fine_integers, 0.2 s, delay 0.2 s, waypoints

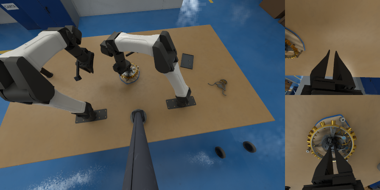R 341 26 67, 0 1 -100, -72 -69 0, 10. L 321 264 110, 20 -6 -98, 28 96 -1, 17. Camera -103 -9 621, 38 -6 -92, -15 -99 0
34056,2563,6678,-28845,12346,67,1001,32106,26431,11026,4162,29070,-537,1677

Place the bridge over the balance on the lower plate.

34220,2786,7946,-28727,12390,-4,1001,32091,26439,11015,4059,29095,-620,1671
